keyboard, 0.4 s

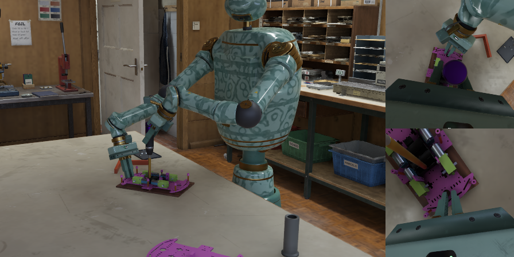R -245 596 1756, 26 93 -27, -72 0 -69, 10. L -166 444 1726, -52 82 22, 36 -2 93, 31. Base. Camera 626, 0 23 97, 100 -1 0

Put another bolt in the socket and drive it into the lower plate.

L> a1 x10
